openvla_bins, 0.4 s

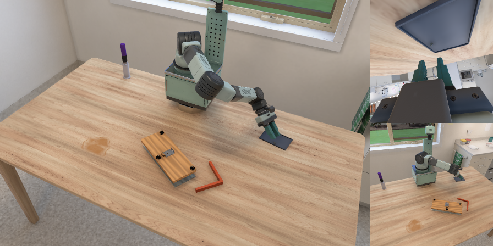R 451 62 1608, 46 89 0, 79 -41 46, 24. Camera 1160, 1 -75 -66

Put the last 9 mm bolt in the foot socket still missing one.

132 137 139 126 133 130 66
